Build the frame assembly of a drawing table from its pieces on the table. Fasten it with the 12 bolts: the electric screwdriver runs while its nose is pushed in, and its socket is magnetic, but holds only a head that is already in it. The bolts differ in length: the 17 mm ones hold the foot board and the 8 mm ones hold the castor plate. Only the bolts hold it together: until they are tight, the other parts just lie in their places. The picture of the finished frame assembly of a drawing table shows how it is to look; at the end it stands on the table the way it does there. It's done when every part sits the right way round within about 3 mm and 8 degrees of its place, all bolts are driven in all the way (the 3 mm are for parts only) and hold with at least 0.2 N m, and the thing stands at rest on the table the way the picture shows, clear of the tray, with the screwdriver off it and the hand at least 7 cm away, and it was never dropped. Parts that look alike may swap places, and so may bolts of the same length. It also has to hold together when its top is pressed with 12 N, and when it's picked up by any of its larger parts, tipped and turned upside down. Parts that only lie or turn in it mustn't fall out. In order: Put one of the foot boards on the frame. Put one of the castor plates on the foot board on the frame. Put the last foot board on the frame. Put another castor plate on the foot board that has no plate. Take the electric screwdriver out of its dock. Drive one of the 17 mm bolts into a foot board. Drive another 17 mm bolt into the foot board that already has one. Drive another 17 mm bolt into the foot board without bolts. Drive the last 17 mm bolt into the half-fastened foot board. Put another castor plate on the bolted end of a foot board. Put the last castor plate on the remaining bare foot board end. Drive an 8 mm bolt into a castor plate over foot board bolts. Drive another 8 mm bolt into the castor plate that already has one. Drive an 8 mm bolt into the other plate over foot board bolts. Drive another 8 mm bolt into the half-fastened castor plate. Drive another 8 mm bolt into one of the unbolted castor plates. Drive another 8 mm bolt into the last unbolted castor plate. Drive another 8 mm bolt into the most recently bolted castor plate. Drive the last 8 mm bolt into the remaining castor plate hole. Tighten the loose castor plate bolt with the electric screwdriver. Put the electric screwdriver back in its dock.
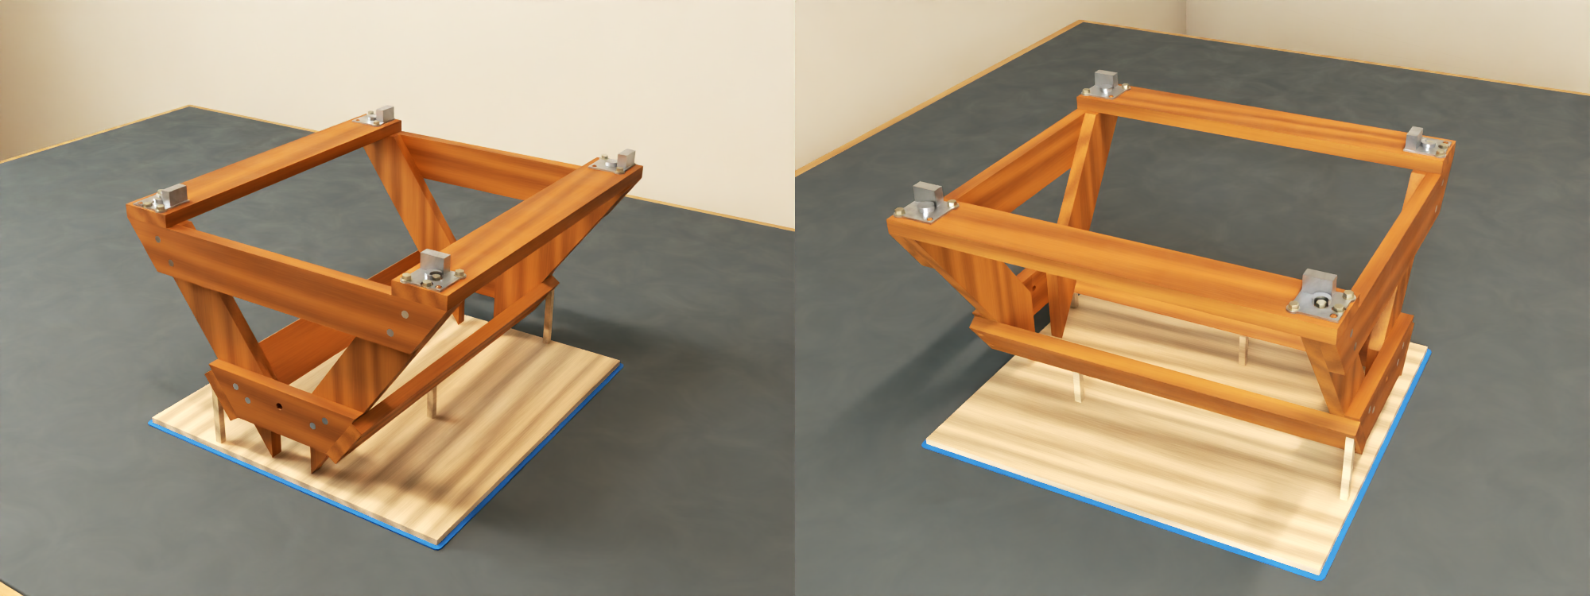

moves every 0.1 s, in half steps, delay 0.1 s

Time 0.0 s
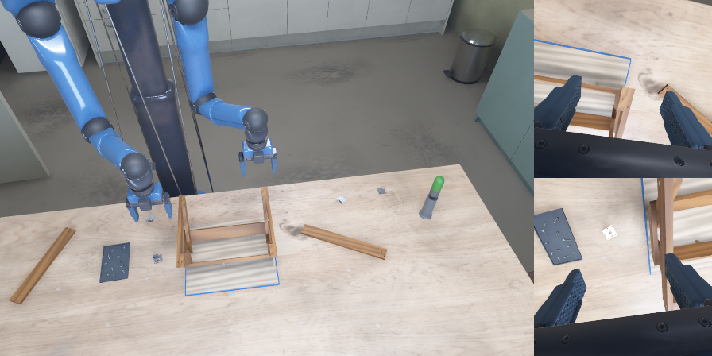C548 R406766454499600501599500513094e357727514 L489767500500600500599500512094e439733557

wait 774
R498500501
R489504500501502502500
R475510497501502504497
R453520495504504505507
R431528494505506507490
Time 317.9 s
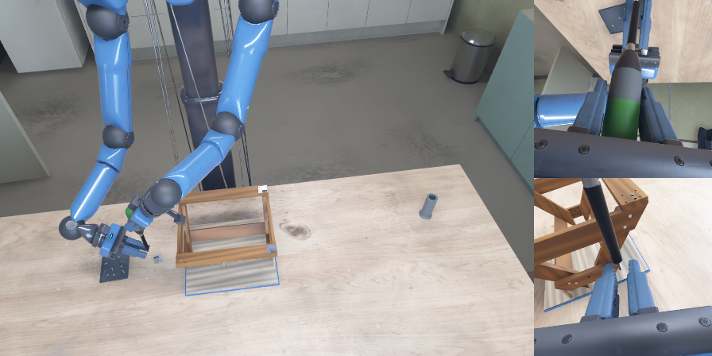C548 R401784432589543488487501401007e375728508 L398746434439576521469501405039e467710494

hold
L501494502
L501482502
L502470499500498500500
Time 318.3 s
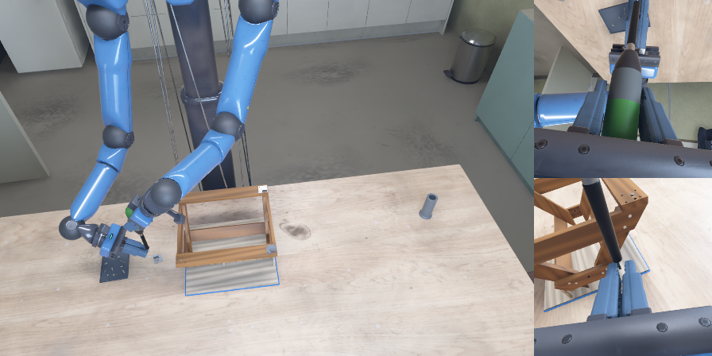C548 R401784432589543488487501401008e375729508 L398745434439576521469500405039e468710494

L507454495500492500500
L519450488500480500500
L539466478500458500500
R501500502496498501500 L556484467500438500500
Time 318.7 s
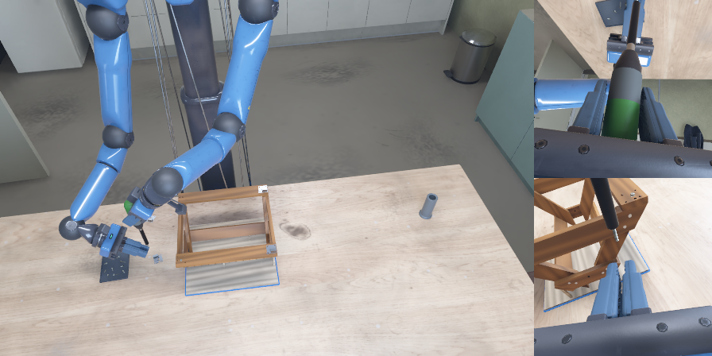C548 R400784432589543488487501401008e375728508 L402736431437577509486500401039e470713496

R497502503489492504500 L565490463502430499500
R493506505480484508500 L567486462502430499500
R485512506468470513500 L567484462500430500500
R479518506457458517500 L562488466499436503500
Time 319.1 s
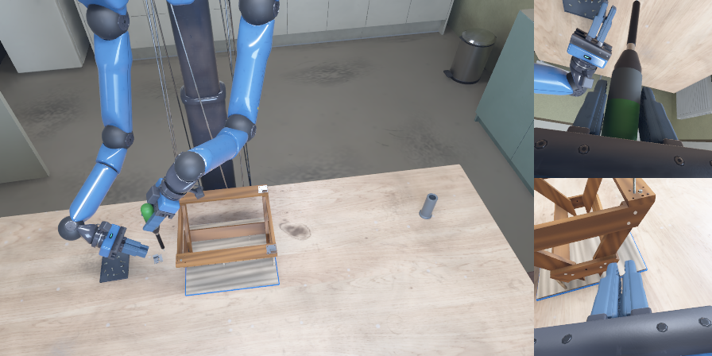C548 R399785433588547493500485401008e374728506 L417733422441577476539501408039e477720505

R477520507453454517500 L546506475499452503500
R480520508452452515500 L528522484498470501500
R480520508451450513500 L512528493500486500500
R478520509451450513500 L504522500
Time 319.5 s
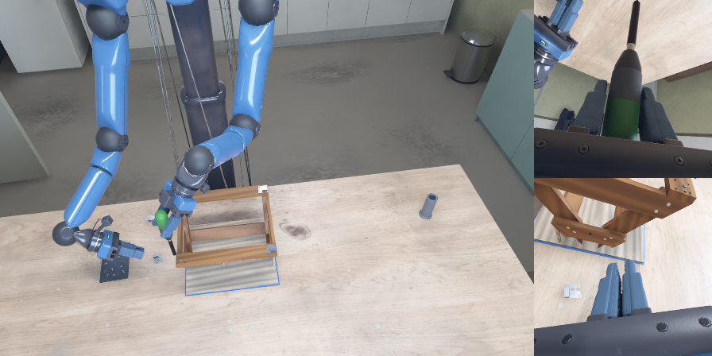C548 R393791434581558506542450424008e372725500 L424738418448576461561502421039e479723510

R475520508451450511500 L501512502
R476520510452448511500
R477520507452448511500
R479522506452448509500
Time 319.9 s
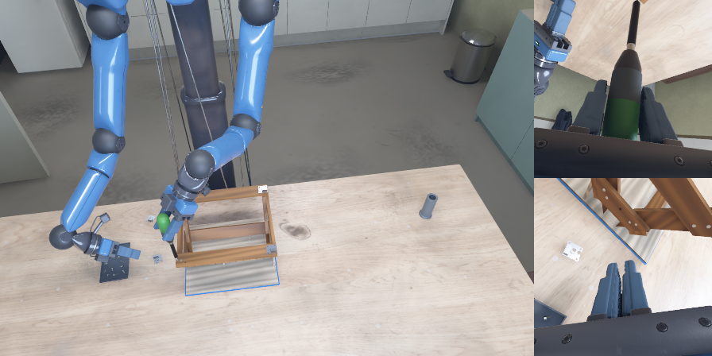C548 R389795436574566513565435462008e371723497 L424739418448576461561502421039e479724511

R476522505454448508500
R474522504456446509500
R476522503455446507500
R476522503457444506500
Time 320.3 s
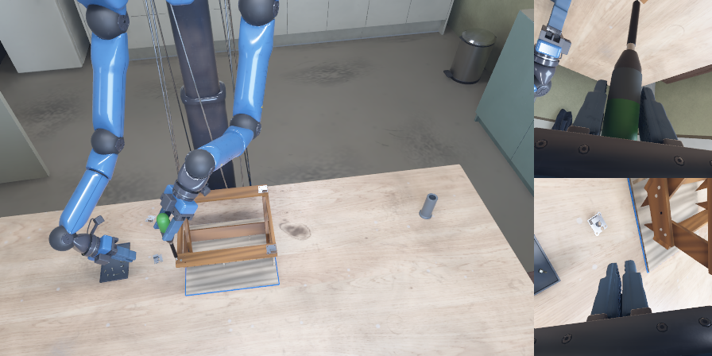C548 R383800437564575516574434515008e371723496 L424739418448576461561502421039e479724511

R476522503457444506500
R475520502457442506500
R475520502460442508500
R474522500462442507500
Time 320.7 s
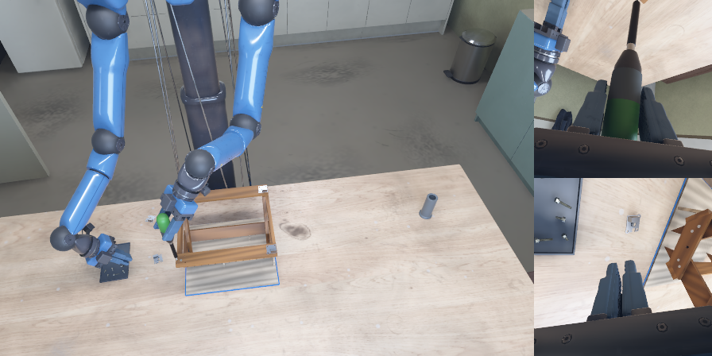C548 R377805437551584517555453569008e372723496 L424739418448576461561502421039e479724511

R474522500462442507500
R472522500464440506500
R472522500465438505500
R472522500466438507500
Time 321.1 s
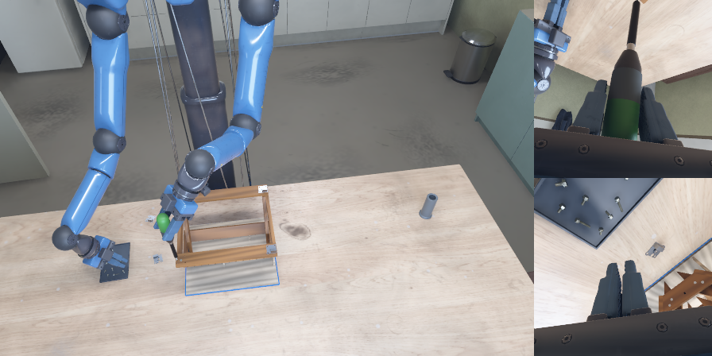C548 R372810437542590514523474594008e372724497 L424739418448576461561502421039e479724511

R472524500466438507500
R473526498470442506500
R480534497476452505500
R485538500483464505500
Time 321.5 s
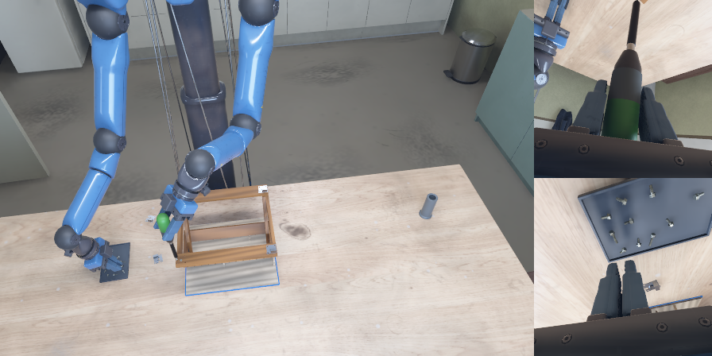C548 R366817437533594510481496598008e372724497 L424739418448576461561502421039e479724511

R491534499491482504500
R498526501
hold
hold
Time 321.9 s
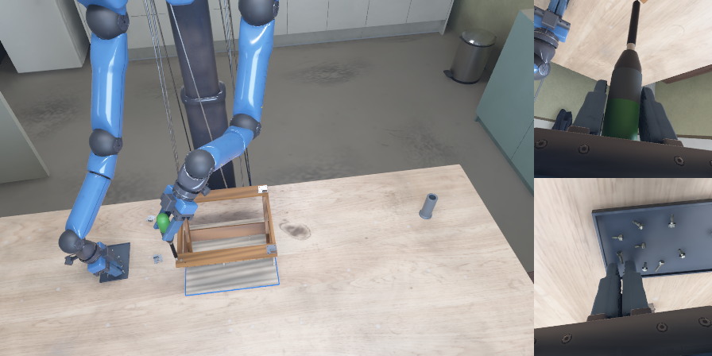C548 R365822437531595509473500596008e371722494 L424739418448576461561502421039e479724511

hold
hold
hold
R500500500
hold
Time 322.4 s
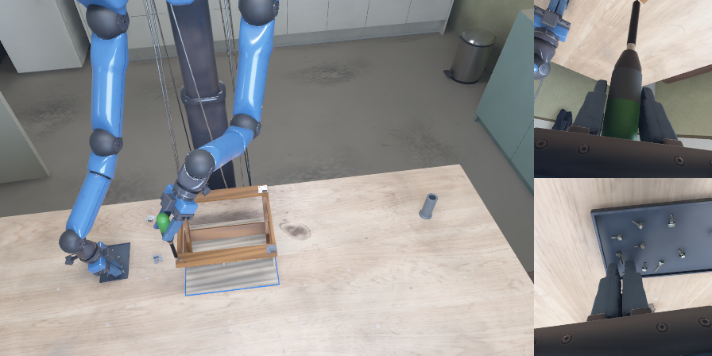C548 R365822437530595509474500596008e371722494 L424739418448576461561502421039e479724511

hold
hold
hold
hold
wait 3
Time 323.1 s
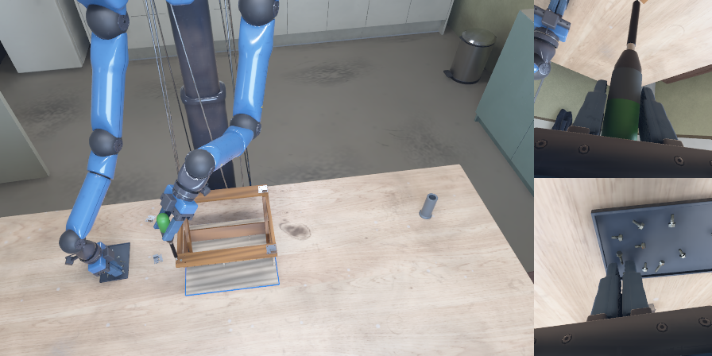C548 R365822437530595509474500596008e371722494 L424739418448576461561502421039e479724511

hold
hold
hold
hold
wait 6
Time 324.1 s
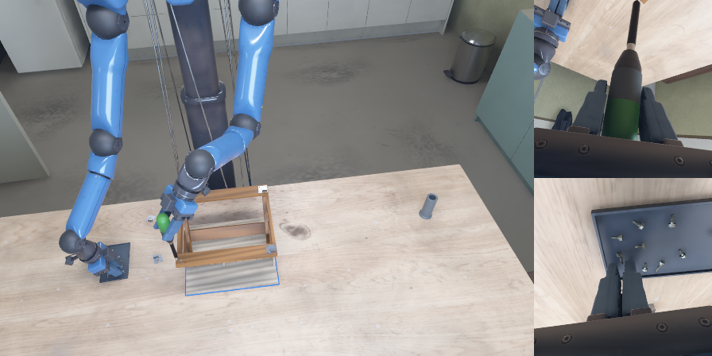C548 R365822437530595509474500596008e371722494 L424739418448576461561502421039e479724511

hold
hold
hold
hold
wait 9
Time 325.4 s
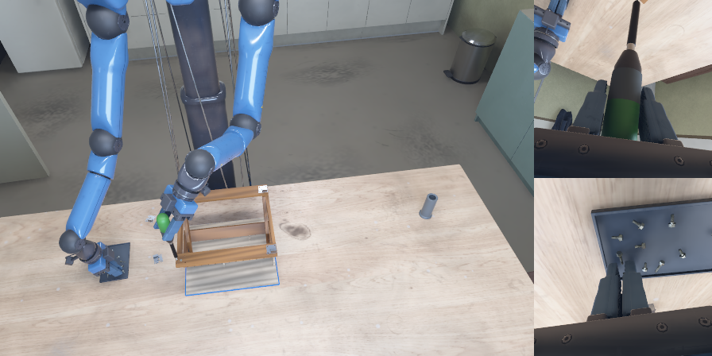C548 R365822437530595509474500596008e371722494 L424739418448576461561502421039e479724511

hold
hold
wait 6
L501498502
R501504502 L501500502
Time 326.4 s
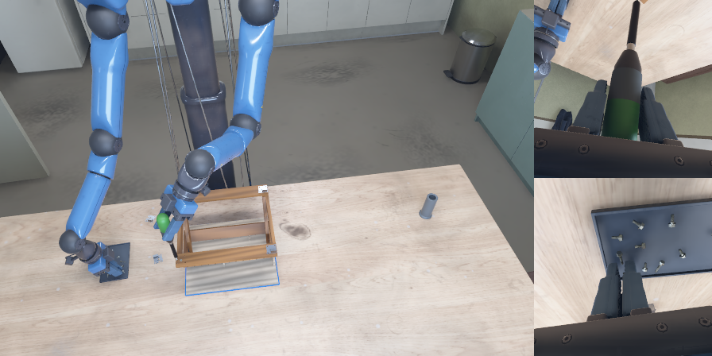C548 R365822437530595509474500596008e371722494 L424739418448576461561502421039e479724511

R501506502 L501502502
R501506502 L501504502
R500506500
R500506500 L501502502
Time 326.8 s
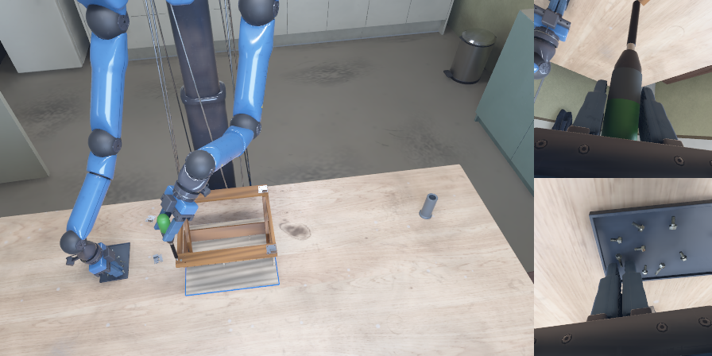C548 R365824437530595509474500596008e370721493 L424740418448576461561502421039e480724511

R500504500 L500502500
L500502500
R500502500500500500492 L501500502
L501502502
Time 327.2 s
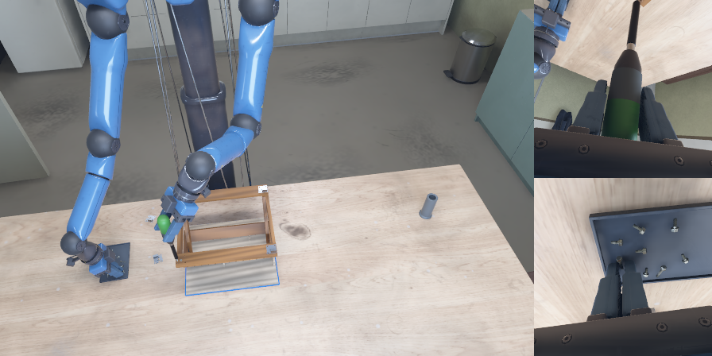C548 R365824437531595509474500596007e370720491 L424741418448576461561501421039e480724511

hold
hold
hold
hold
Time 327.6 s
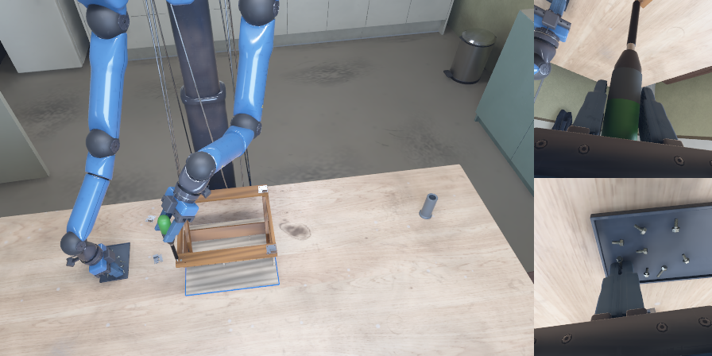C548 R365824437530595509474500596001e370720491 L424741418448576461561502421039e480724511

hold
hold
hold
hold
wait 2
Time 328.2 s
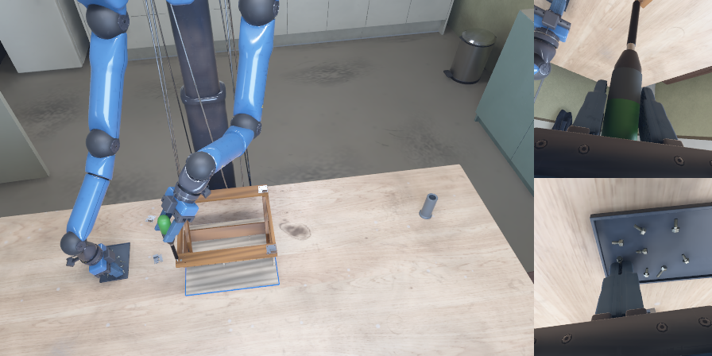C548 R365825437530595509474500596002e370720491 L424741418448576461561502421039e480724511

hold
hold
hold
hold
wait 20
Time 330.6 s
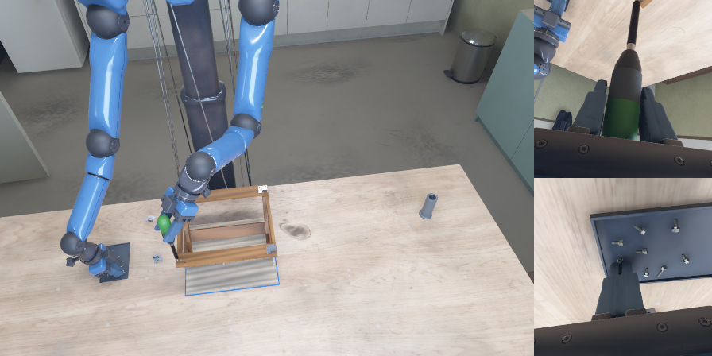C548 R365825437530595509474500596002e370720491 L424741418448576461561502421039e480724511

hold
hold
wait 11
L500500500
L500504500
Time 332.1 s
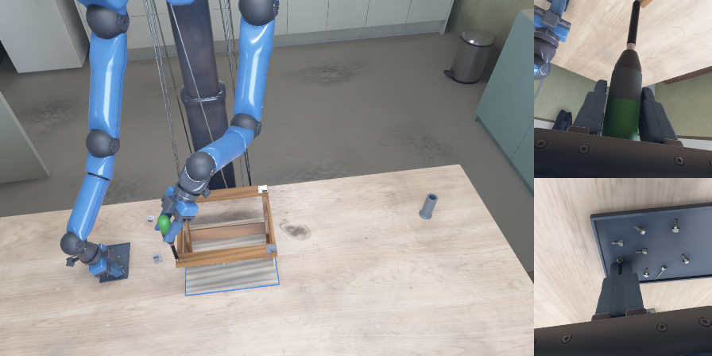C548 R365825437530595509474500596002e370720491 L424741418448576461561502421039e480724511

L500504500
L500502500
L500502500
L501502502
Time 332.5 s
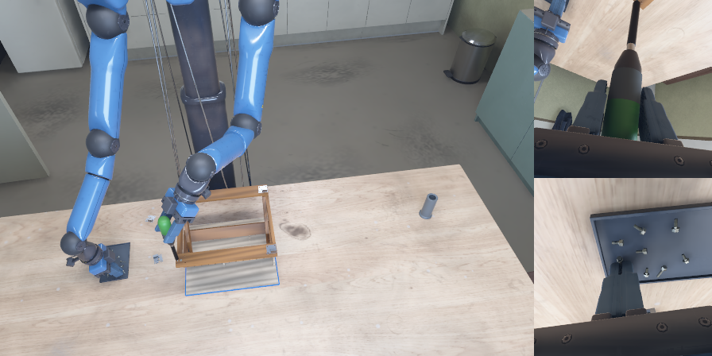C548 R365825437530595509474500596002e370720491 L424742418448576461561502421039e480724512

hold
L500500500
hold
L498502501
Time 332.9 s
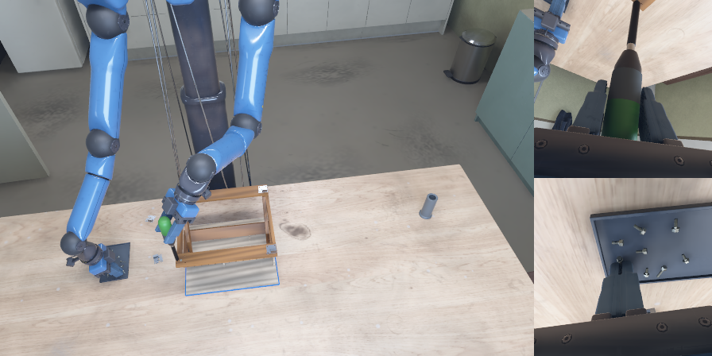C548 R365825437530595509474500596002e370720491 L424743418448576461561502421039e480724512

L499504503
L501510502
L500514500500500500500
L500512500
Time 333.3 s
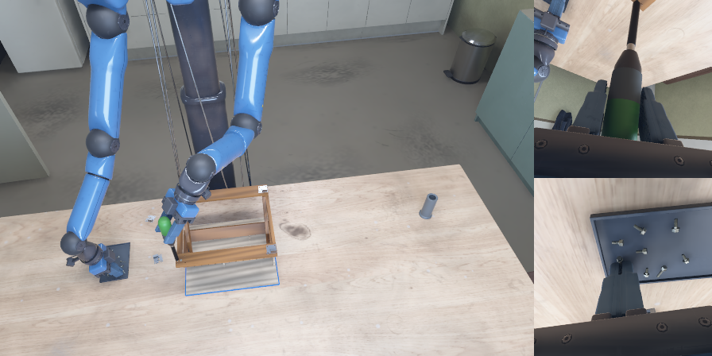C548 R365825437530595508474500596002e369720491 L424744418448576461561501421039e480725512

hold
L500510500
hold
hold
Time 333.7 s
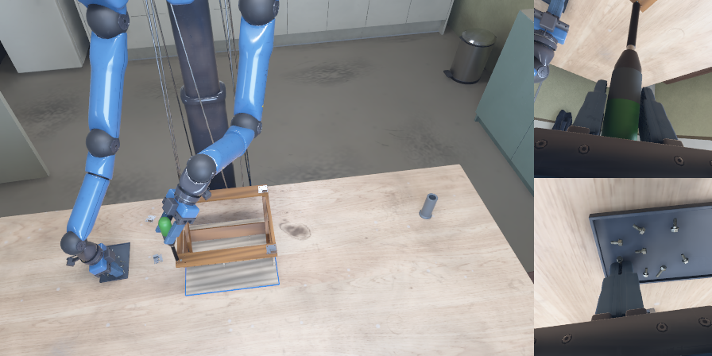C548 R365825437530595508474500596002e369720491 L424744418448576461561501421039e480725513

R500496500
R500486500
R504472500504508499500 L500510500
R513462501512528497500
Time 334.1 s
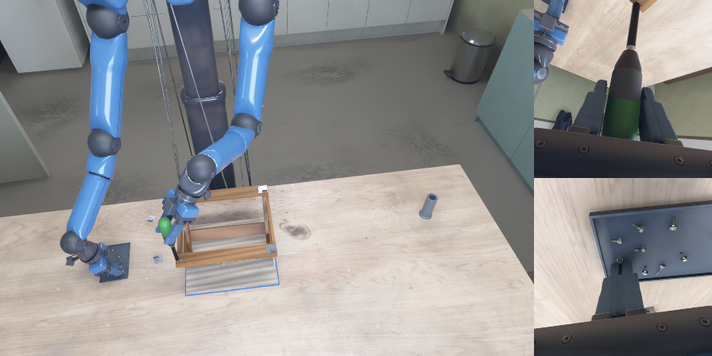C548 R365822437531595509475499597002e371723495 L424744418448576461561501421039e480725513

R520460503522544495500
R524464501527554493500
R526470500531560492500
R528474500534562493500
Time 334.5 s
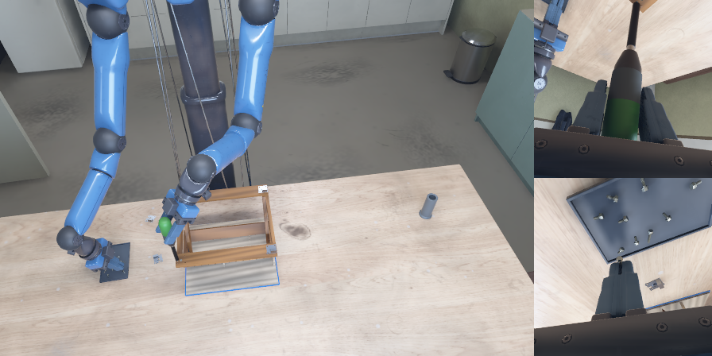C548 R371813438539591513515480597002e372724497 L424744418448576461561501421039e480725513

R527476498534562493500
R526476500534560493500 L500510500
R526476500536558494500
R526476500538558493500
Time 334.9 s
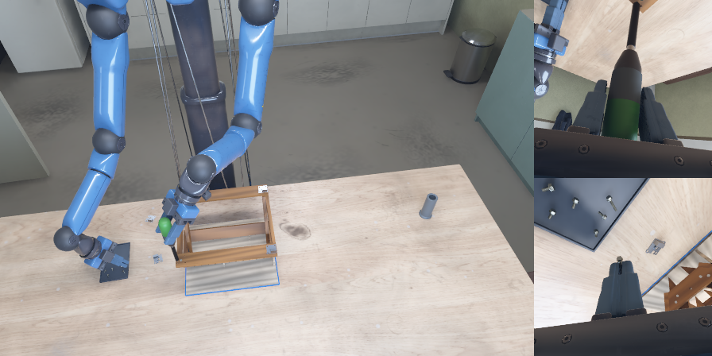C548 R377808437550585516554456572002e372723496 L424744418448576461561501421039e480725513

R525476498538558493500
R524476497540558492500 L499510498
R525476498543556494500
R524478497543556494500
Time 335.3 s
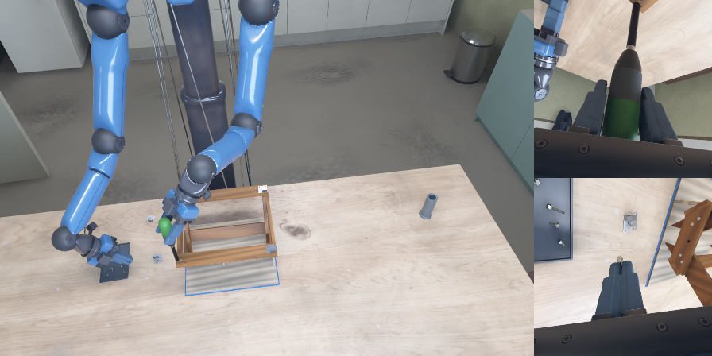C548 R382803437560579516572439533002e371723495 L424744418448576461561501421039e480725512

R524476497543554494500
R524476495544554491500
R524476495544554491500 L500510500
R523476493546552490500
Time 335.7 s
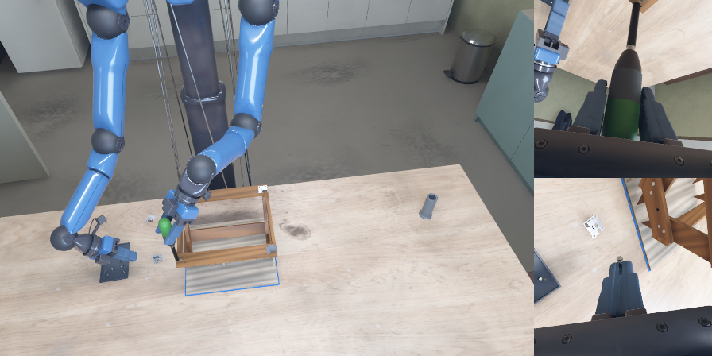C548 R387798436570570514571433480002e371723496 L424744418448576461561501421039e480725512

R521476494548552489500
R521476494548550489500
R523478493548550489500
R522476491548550489500
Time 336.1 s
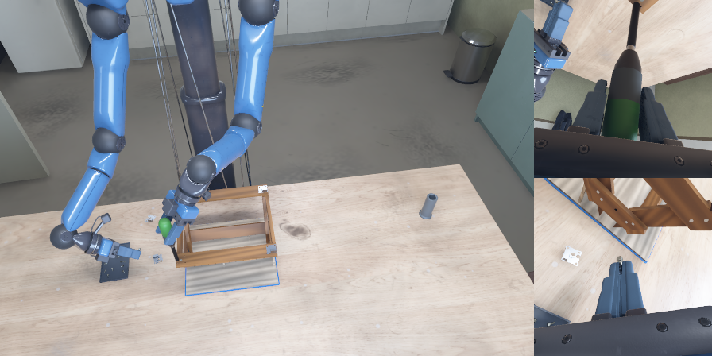C548 R392792435579560508549444433002e372724499 L424744418448576461561501421039e480725512

R522476491549550487500
R522478491548548485500
R522480491547546483500 L500510500
R520478492547546483500
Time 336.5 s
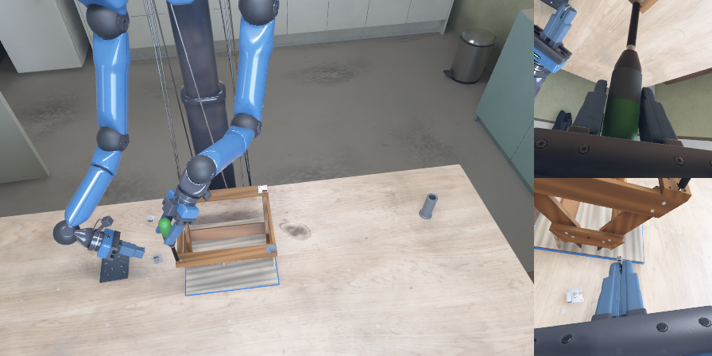C548 R397787433587550496510476403002e374727504 L424744418448576461561501421039e480725513

R517480493541540484500
R513486495529528486500
R507492497518516491500
R501496497507506497500
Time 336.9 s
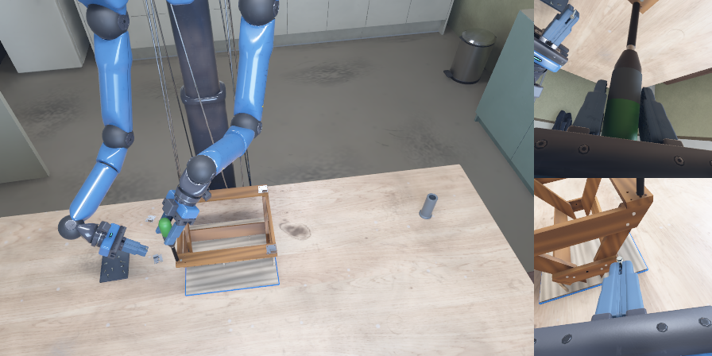C548 R400783432589543487486499401002e375729508 L424745418448576461561501421039e480725513

hold
R500502500
hold
hold
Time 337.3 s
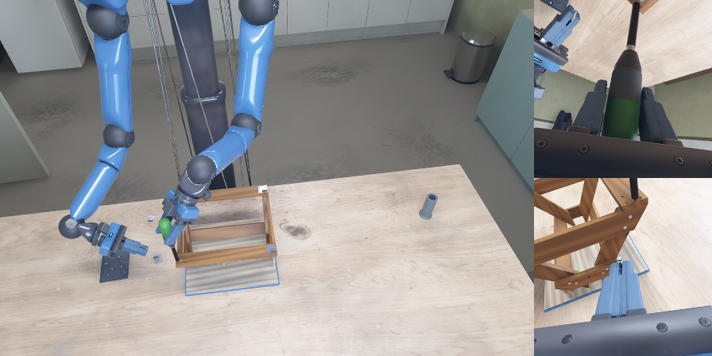C548 R400783432589543487486500401002e375729509 L424745418448576461561501421039e480725513

hold
hold
hold
L500510500
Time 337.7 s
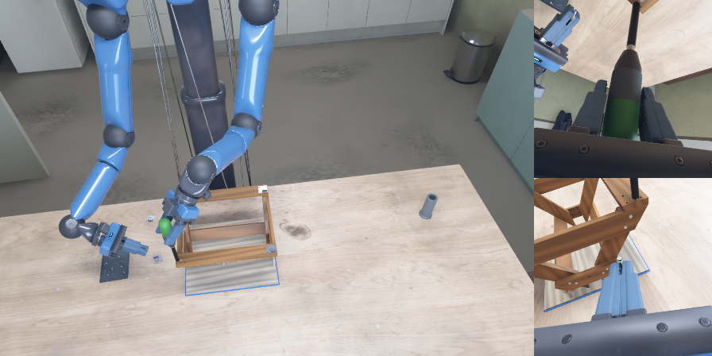C548 R400783432589543487486500401002e375729509 L424745418448576461561501421039e480725513

hold
hold
hold
hold
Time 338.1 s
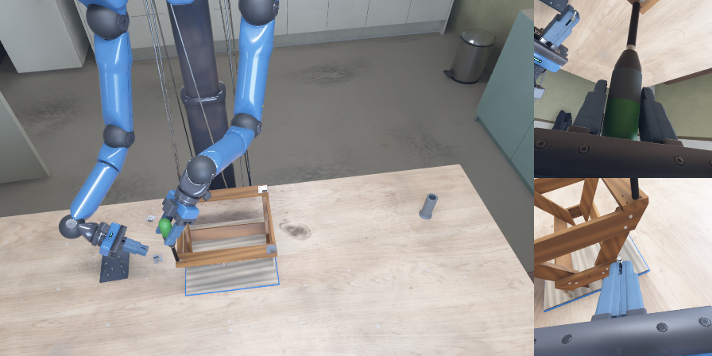C548 R400783432589543487486500401002e375729509 L424745418448576461561501421039e480725513

hold
hold
hold
hold
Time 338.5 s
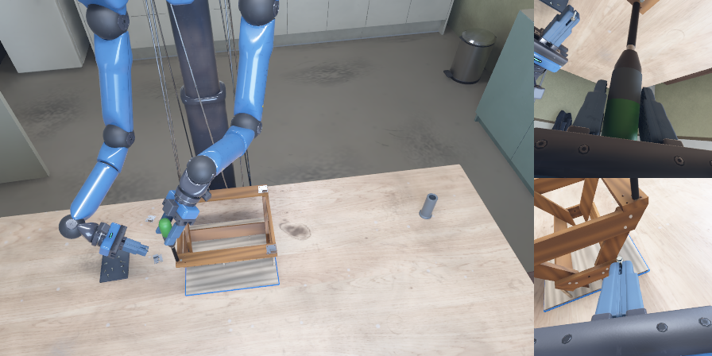C548 R400783432589543487486500401002e375729509 L424745418448576461561501421039e480725513

hold
hold
L500510500
hold
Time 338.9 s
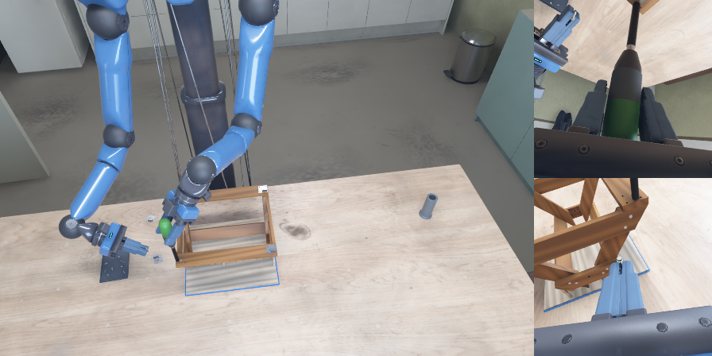C548 R400783432589543487486500401002e375729509 L424745418448576461561501421039e480725513

hold
hold
hold
hold
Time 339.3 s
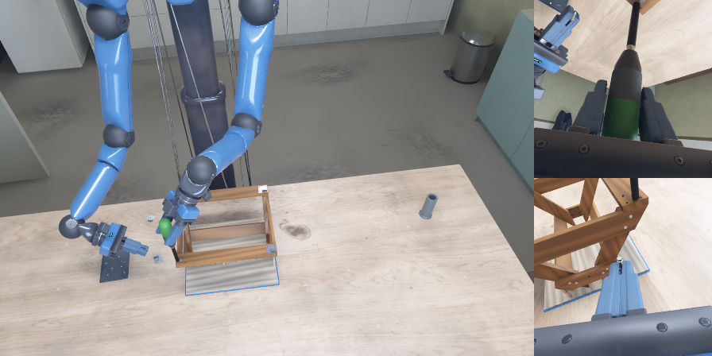C548 R400783432589543487486500401002e375729509 L424745418448576461561501421039e480725513

hold
hold
hold
hold
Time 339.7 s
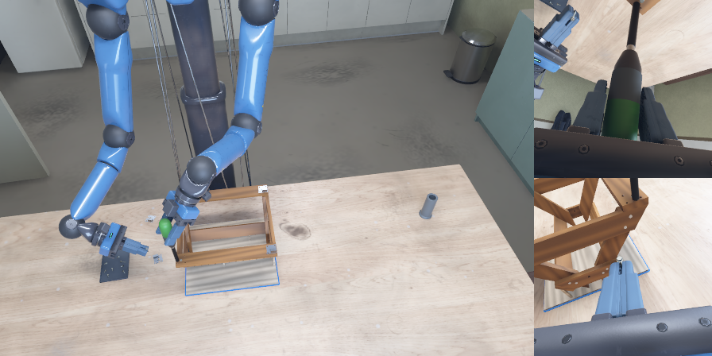C548 R400783432589543487486500401002e375729509 L424745418448576460562501421038e480725513

hold
hold
hold
hold
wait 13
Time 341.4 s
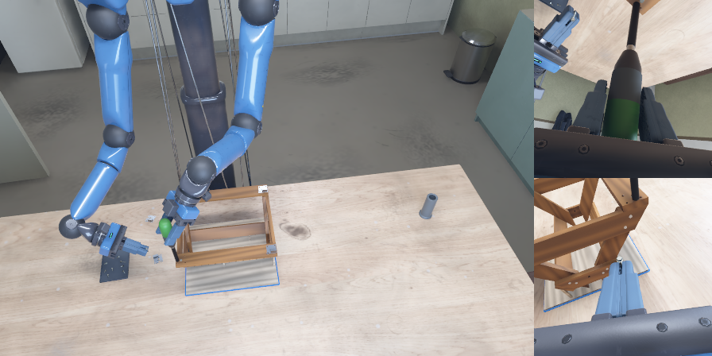C548 R400783432589543487486500401002e375729509 L424745418448576461561501421038e480725513

hold
hold
hold
hold
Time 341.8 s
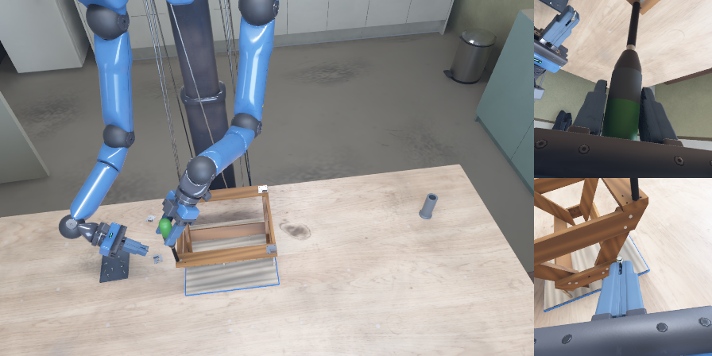C548 R400783432589543487486500401002e375729509 L424745418448576461561501421038e480725513

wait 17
L500504500
L500494500
L500486500
L500476500
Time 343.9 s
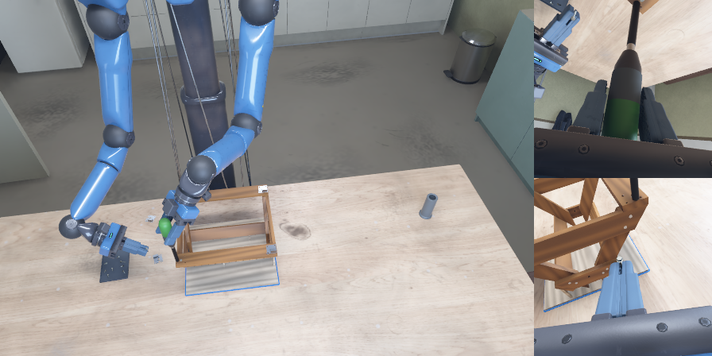C548 R400784432589543487486500401002e375729509 L424745418448576461561501421038e480725513

L493462505500506500500
L485458510500512500500
L465470521500528500500
L441488530502548499500
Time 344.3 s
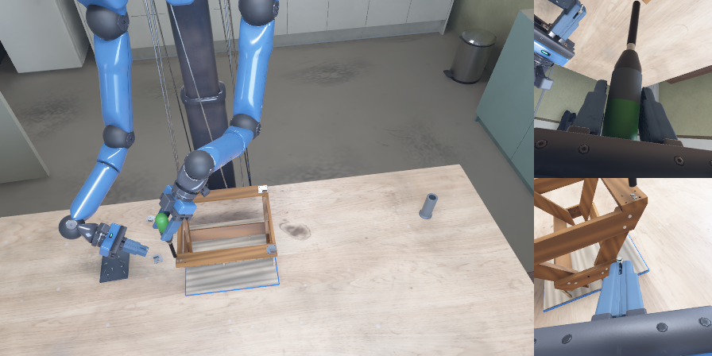C548 R400783432589543487486500401002e375729509 L421737419446576465556501417038e478723509

L428500536500560500500
L425500539498564501500
L428498542498560501500
L436494539498556501500
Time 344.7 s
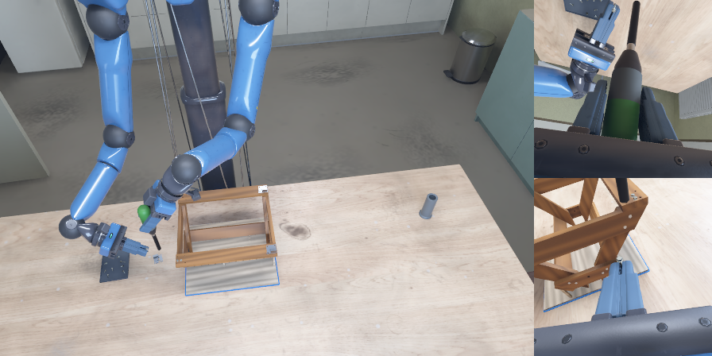C548 R400784432589543487486500401002e375729509 L404737429436577495508501400038e472717501

L456508529501540502500
L478526515501520502500
L494532507500508500500
L501526502
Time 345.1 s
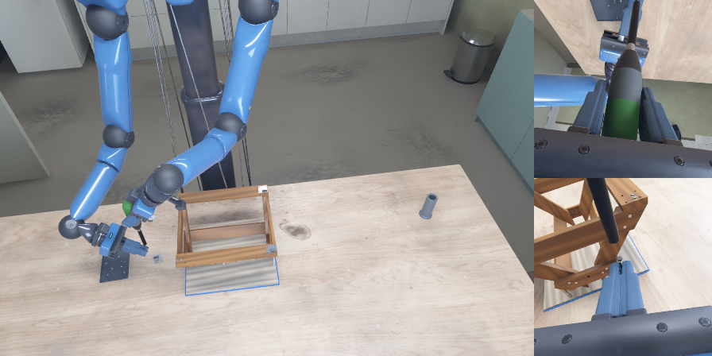C548 R400784432589543487486500401002e375729509 L397742433436576509488501401038e469714498

L503516501
R500498500
hold
hold
